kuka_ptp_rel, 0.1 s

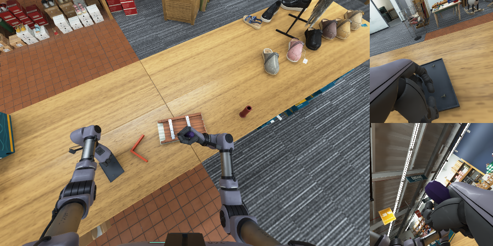R joints -1 -6 94 110 -86 -16, 352 36 1064, -52 83 18, 79 39 48, 0, tips 35 64 102, 21 39 66, 5 38 66, -11 34 62, -26 31 59. L joints 15 28 56 39 -110 -138, 300 492 784, -16 18 -97, 61 79 4, 0, tips 16 -36 108, 22 -57 109, 5 -44 74, -11 -40 66, -27 -37 59. Torso joints 558. Base. Head 0 69. Camera 216 0 1645, 36 0 -93, 0 -100 0

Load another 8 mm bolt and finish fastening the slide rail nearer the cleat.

; hold
